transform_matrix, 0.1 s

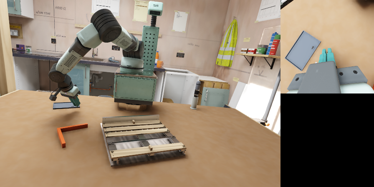R 162 -328 810, -48 23 -85, 42 91 1, 6. Camera 1062 -43 1160, -96 8 -27, 5 99 11
matrix: -0.770 0.421 -0.479 0.162 0.353 0.907 0.230 -0.328 0.531 0.008 -0.847 0.810; gripper: 0.006

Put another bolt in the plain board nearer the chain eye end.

matrix: -0.868 0.222 -0.445 0.185 0.197 0.975 0.103 -0.313 0.457 0.002 -0.890 0.812; gripper: 0.000
